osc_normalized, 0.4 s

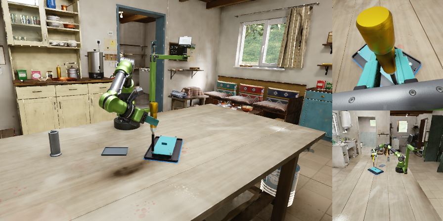R 448 -104 174, 1 88 -47, 100 -1 0, 29. Camera 1120 -569 438, -76 60 -25, 61 79 3

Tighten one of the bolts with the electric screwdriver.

[0.004, 0.005, -0.014, 0.000, 0.000, 0.000, 0.99]
